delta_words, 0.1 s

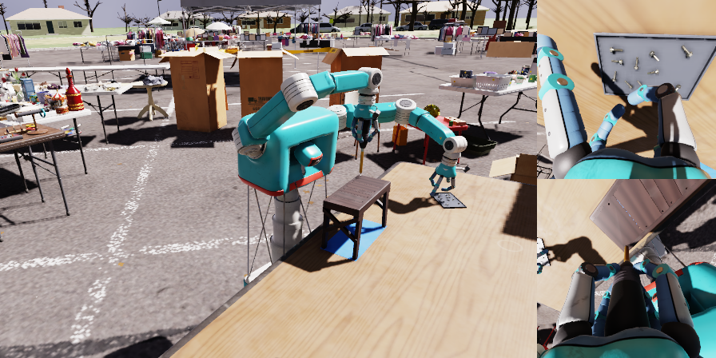R 338 384 1312, -1 100 0, -81 0 58, 27, tips 0 -20 122, 20 0 123, 0 20 123, -20 0 122. L 738 681 1498, -11 99 9, 72 14 -68, 11, tips 0 12 111, 96 0 109, 0 -12 111, -90 0 114. Base. Camera 722, -1 38 93, 100 2 0

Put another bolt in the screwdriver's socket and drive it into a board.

R down 3 tipaway 0 close 15t501523487i466496477m507469479r526496484 L right 0 close 1t500500500i500500500m500500500r496500496
